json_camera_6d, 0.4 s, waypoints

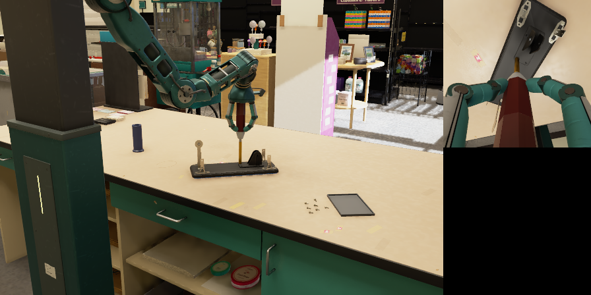R 65 -72 1584, -3 97 26, 8 26 -96, 24, tips 0 -21 151, 18 11 151, -16 9 151. Base. Camera 543, -1 -96 -28
{"arm": {"position": [0.065, -0.072, 1.584], "rotation": [0.996, 0.013, 0.086, 0.079, 0.259, -0.963], "gripper": 0.024, "thumb": [0.000, -0.021, 0.151], "index": [0.018, 0.011, 0.151], "middle": [-0.016, 0.009, 0.151]}, "base": [0.000, 0.000, 0.000]}

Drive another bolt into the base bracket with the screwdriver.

{"arm": {"position": [0.066, -0.068, 1.584], "rotation": [0.996, 0.017, 0.087, 0.080, 0.255, -0.964], "gripper": 0.009, "thumb": [-0.001, 0.005, 0.136], "index": [0.000, -0.013, 0.136], "middle": [0.002, -0.012, 0.137]}, "base": [0.000, 0.000, 0.000]}
